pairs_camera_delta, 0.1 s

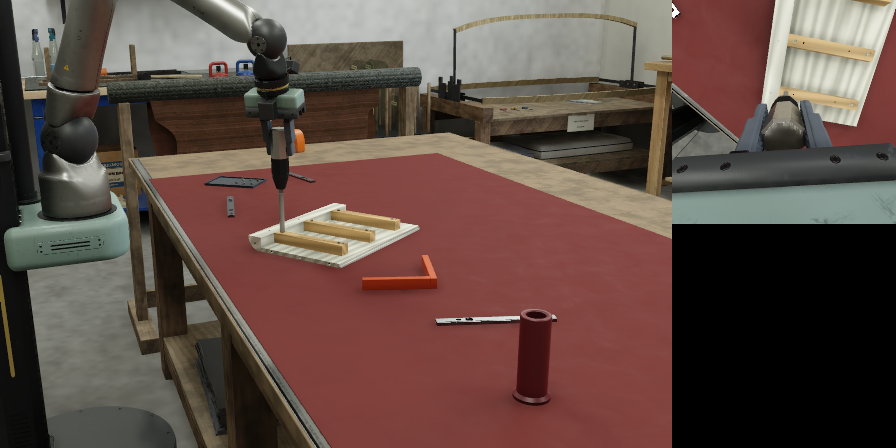R -112 -153 1590, 9 88 47, 94 8 -33, 33. Base. Camera 496, -2 -96 -28

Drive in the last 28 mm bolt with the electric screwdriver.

position x=+0 y=+7 z=+2 rotation rx=-0.2 ry=+0.0 rz=+0.0 grip=-32
